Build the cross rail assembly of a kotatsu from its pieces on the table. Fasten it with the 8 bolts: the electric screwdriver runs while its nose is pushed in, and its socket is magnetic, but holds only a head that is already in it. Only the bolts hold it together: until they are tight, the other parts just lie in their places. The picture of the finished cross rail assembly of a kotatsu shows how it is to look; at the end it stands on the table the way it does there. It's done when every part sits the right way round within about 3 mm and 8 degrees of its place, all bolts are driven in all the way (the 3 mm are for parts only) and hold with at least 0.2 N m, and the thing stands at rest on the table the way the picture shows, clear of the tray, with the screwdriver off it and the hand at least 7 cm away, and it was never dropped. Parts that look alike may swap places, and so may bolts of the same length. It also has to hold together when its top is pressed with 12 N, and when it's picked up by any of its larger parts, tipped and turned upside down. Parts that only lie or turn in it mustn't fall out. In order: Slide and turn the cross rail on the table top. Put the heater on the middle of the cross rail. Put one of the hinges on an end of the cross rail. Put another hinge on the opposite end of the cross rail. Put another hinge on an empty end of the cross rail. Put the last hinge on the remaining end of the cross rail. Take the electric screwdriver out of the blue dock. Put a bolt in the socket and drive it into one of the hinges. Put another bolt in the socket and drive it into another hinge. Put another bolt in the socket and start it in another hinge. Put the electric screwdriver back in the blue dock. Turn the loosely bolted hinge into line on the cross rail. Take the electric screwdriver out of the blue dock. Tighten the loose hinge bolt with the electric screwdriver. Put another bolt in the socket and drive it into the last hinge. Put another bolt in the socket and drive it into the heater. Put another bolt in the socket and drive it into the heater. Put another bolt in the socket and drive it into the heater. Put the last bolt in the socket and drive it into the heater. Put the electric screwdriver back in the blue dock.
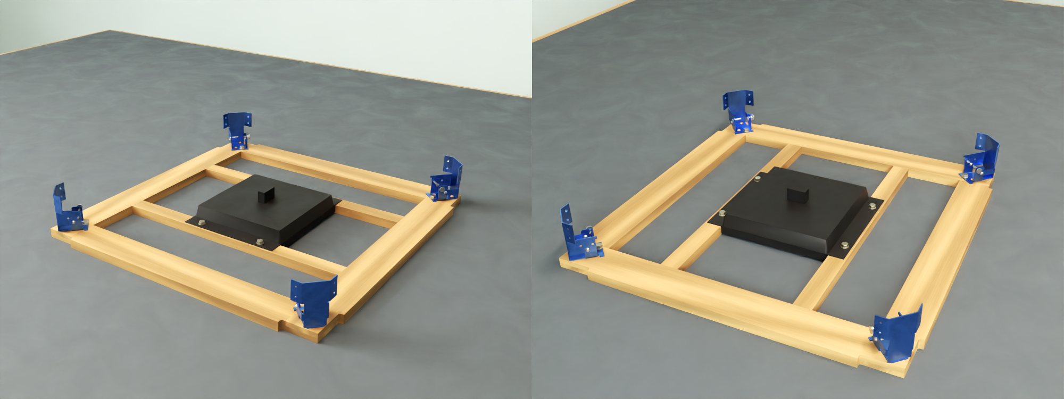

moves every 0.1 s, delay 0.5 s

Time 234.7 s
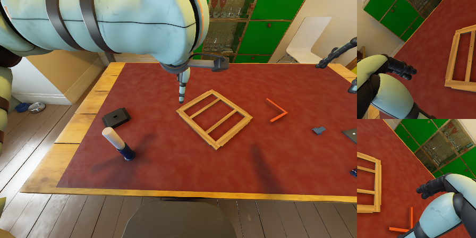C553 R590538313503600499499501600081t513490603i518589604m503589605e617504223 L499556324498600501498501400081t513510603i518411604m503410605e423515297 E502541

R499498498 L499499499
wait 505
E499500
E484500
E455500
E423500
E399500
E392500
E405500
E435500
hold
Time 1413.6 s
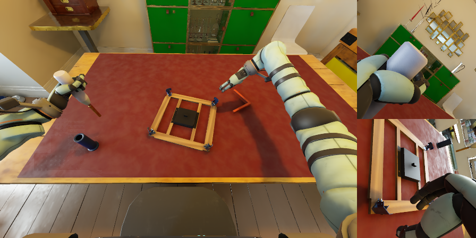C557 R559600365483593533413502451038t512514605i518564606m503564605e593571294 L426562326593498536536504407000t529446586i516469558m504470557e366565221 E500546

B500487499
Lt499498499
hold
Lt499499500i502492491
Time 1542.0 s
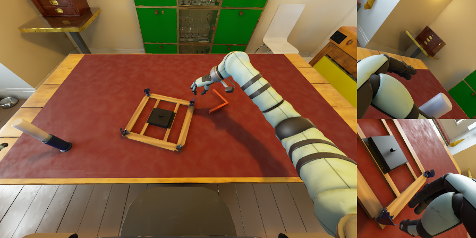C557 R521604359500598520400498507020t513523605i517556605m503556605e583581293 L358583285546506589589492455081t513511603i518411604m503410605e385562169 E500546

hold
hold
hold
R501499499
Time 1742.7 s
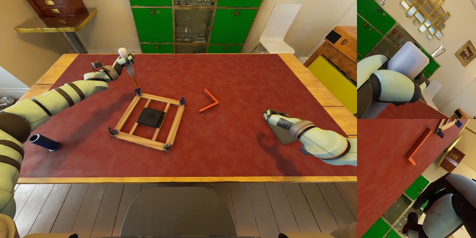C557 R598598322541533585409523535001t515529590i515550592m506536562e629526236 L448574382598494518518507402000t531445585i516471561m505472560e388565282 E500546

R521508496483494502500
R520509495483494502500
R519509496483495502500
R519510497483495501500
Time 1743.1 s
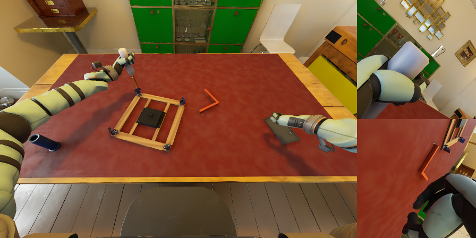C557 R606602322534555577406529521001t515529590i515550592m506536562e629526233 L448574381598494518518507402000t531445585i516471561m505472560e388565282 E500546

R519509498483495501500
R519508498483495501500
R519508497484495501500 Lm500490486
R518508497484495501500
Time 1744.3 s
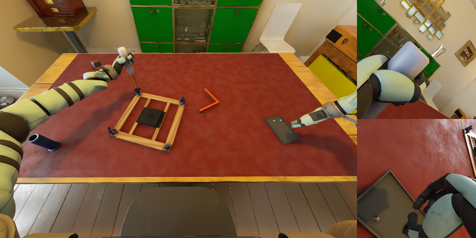C557 R633615320515597522405520474001t515529590i515550592m506536562e623533264 L448573381598494518518507402000t531445585i516471561m505472560e387565282 E500546

R499504497
hold
R499498499
hold
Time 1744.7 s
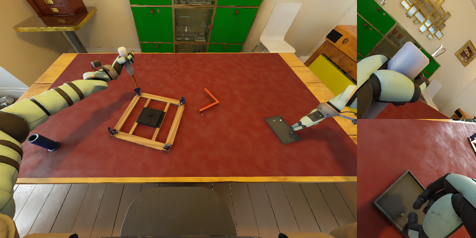C557 R638623320513599507406514468001t515529590i515550592m506536562e618544275 L448573381598494518518507402000t530445585i516471561m504472560e387565281 E500546

hold
Li502492484
hold
hold
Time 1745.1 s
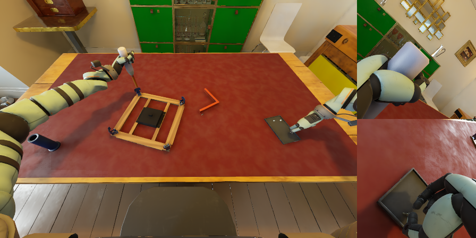C557 R638625320513599508407515468001t515529590i515550592m506536562e618545275 L448573381598494518518507402000t530445585i516471561m504472560e387565281 E500546

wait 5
Lt498493496
hold
hold
hold
Lm500490488
hold
hold
hold
hold
Lt498494496
hold
hold
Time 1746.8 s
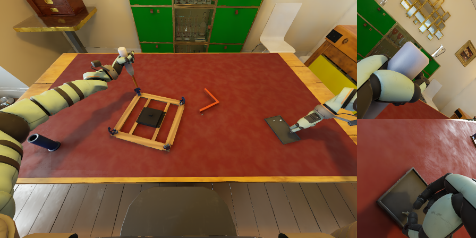C557 R638625320513599508407515468001t515529590i515550592m506536562e618545275 L448573381598494518518507402000t531445585i516471561m505472560e387565281 E500546

hold
hold
Li502492484
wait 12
Lm501490487
hold
hold
hold
Lm500490487
R499499498500499500500
R499501498499495501500
R499503498499491503500
R499506498498487504500
R498508498498486504500
R497507499499491502500
R498504498500496501500
R499503498
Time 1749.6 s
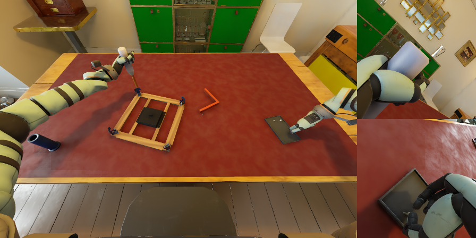C557 R638626320510599507409512461001t515529590i515550592m506536562e616548277 L448573381598494518518507402000t531445585i516471561m505472560e387565281 E500546

R499502498
Lm499490487
hold
R499500498t500499501i499501500
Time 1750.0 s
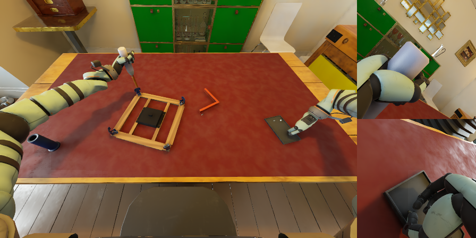C557 R637630320505600507415508448001t515529590i515550592m506536562e612556281 L448573381598494518518507402000t531445585i516471561m505472560e387565281 E500546

Lt498494497
Lm500490487
hold
Rt500499502
hold
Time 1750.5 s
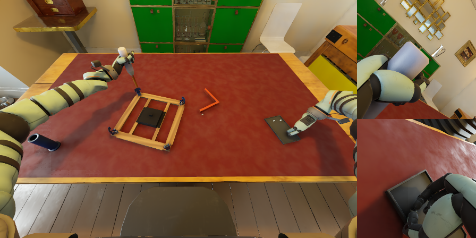C557 R638630321505600507415508448001t515530590i515550591m506536562e612558282 L448573381598494518518507402000t531445586i516471561m504472560e388565282 E500546

Rt500498502
Lm501490487
hold
hold
hold
Rt499497502
hold
Lm500490487
hold
hold
Rt499496502
Lt497494496
hold
hold
hold
hold
Lt498494496
hold
Rt499496502
hold
Lm499490487
hold
Rt499495503
Lm500490487
hold
hold
Lt498495497
hold
hold
hold
hold
Lm501490487
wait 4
Rt499494502
Lt498494497
Lm500490487
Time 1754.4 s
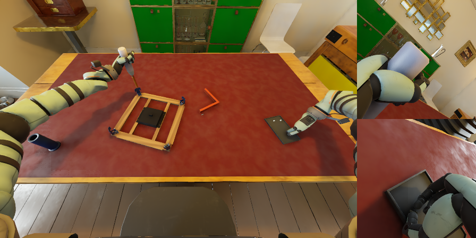C557 R638630321505600507415508448002t515529590i515550591m506536562e612558282 L448573381598494518518507402000t531445586i516471561m505472560e388565282 E500546

Rt499495503
Rt499497501i500499500
Rt500502500i500497499m500500499
R499500498t501504498i501495498m500500497
R499497498t501505498i501495498
Rm500500497
R499499498t500503499i500497499m500500497
R498500498t500502500
Rt500500501i500500501m500500497 Lt498494496
Rt500501501i500499501 Li501492483
hold
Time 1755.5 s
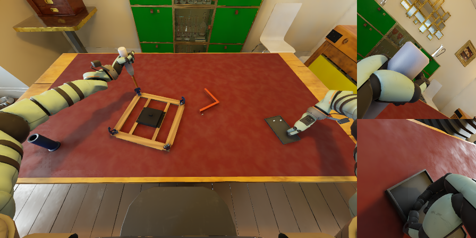C557 R637630320505600507415508448000t515532588i516545590m506536559e612557281 L448573381598494518518507402000t531445586i516471561m505472560e387565281 E500546

Rt500502500m500501499 Lm499490487
Rt500503499i500499500
Rt500504499i500498500m500501499
Rm500500499 Lm500490487
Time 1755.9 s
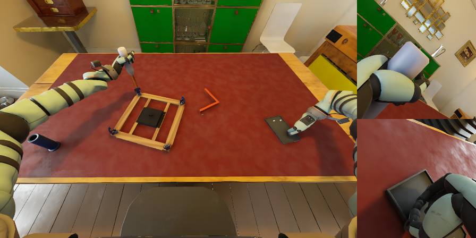C557 R637630321505600507415508448000t515533588i516544589m506537556e611558282 L448573381598494518518507402000t531445586i516471561m505472560e388565282 E500546

Rm500500499
Rt500502499i500500501m499500500
Rt500499500i499503501m500500502 Li502492483
Rt500496501i499506502m500500505
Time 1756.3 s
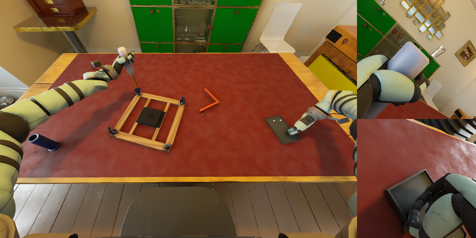C557 R637630321505600507415508448000t515533589i516543589m506537555e611558282 L448573381598494518518507402000t530445586i516471561m504472560e387565282 E500546

Ri499507502m500499504 Lt498493496m501490487
Ri499506502m500500503
Rt500496501i499505502m500500502
R499496497
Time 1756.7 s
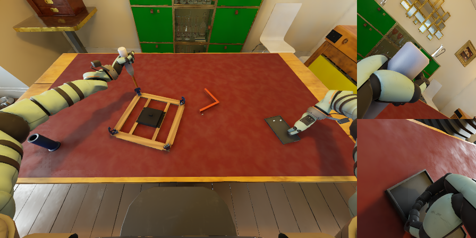C557 R637630321505600507415508448000t515533590i516543589m505537554e611558282 L448573381598494518518507402000t530445586i516471561m504472560e387565282 E500546

R499493497t500496501m500500502
R499488498t500499500i500501500
R499483498i500499499m500500502
R499484498t500501500
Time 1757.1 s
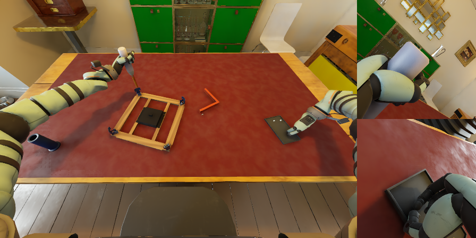C557 R637630321505600507415508448000t515531590i515549591m506537558e611558282 L448573381598494518518507402000t530445586i516471561m505472560e388565281 E500546

R498488497
R498492498i500499500m500500501
Lm500490487
hold
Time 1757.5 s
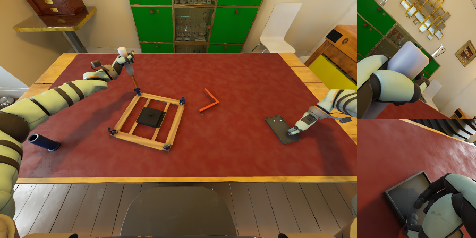C557 R637627320505600507415508448004t515528590i515552592m506537560e613553280 L448573381598494518518507402000t530445586i516471561m505472560e387565281 E500546

hold
Li502492484
hold
hold
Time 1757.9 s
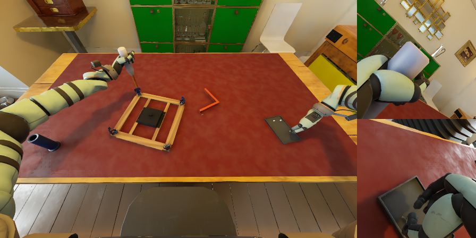C557 R637623320505600507415508448002t515529591i515551592m506537562e614550280 L448573381598494518518507402000t530445586i516471561m505472560e387565281 E500546

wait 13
Lm499490487
hold
hold
hold
Lm500490487
hold
hold
Lm501490487
hold
hold
hold
Lt498494495
hold
hold
hold
hold
hold
Lt498495497
hold
hold
Lt498495498m500490487
hold
hold
hold
hold
hold
hold
hold
hold
hold
Lm499490487
hold
hold
hold
Lt498494496
Lm500490487
hold
hold
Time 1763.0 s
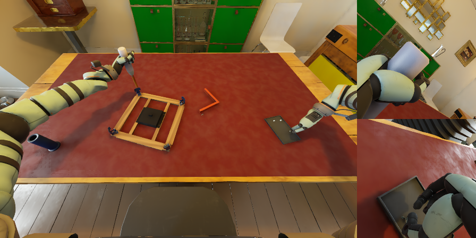C557 R637623320505600507415508448002t515529591i515550592m506537562e614550280 L448573381598494518518507402000t531445585i516471561m505472560e387565281 E500546

Lm501490487
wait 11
Lt498494496
hold
hold
hold
Lm500490486
hold
hold
hold
hold
hold
hold
hold
Lm499490487
hold
Lt498493496
Lm500490487
hold
hold
hold
hold
hold
hold
Lm501490487
hold
hold
Lt498494496
hold
hold
hold
hold
Lm500490488
hold
hold
hold
hold
Li501492483
hold
hold
hold
hold
Lm499490487
hold
Lt497494497
hold
hold
Lm501490487
hold
Li502492484
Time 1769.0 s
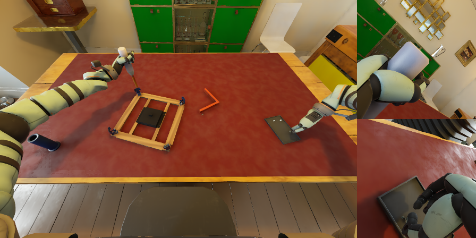C557 R637623320505600507415508448002t515529591i515550592m506537562e614550280 L448573381598494518518507402000t530445586i516471561m504472560e387565281 E500546

hold
hold
Lt498494496
hold
hold
hold
hold
hold
Li502492483
hold
hold
hold
Lt499494496
hold
hold
hold
Li502492484
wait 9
Lm499490487
hold
hold
hold
Lm500490487
hold
hold
Lt497494497
